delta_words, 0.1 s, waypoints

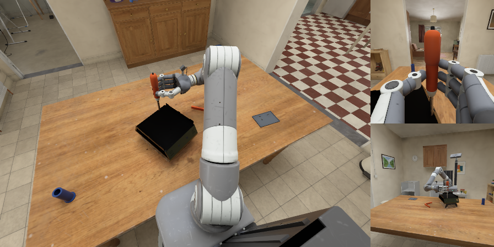R -136 501 603, -90 -1 -43, -43 4 90, 22, tips 0 -25 175, 30 21 178, 0 21 178, -30 22 178. Base. Camera 775, 0 79 62, 100 0 0

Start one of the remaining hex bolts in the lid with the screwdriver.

R up 18 tipaway 0 close 15t500524490i500488496m500487495r500487496 B500500500
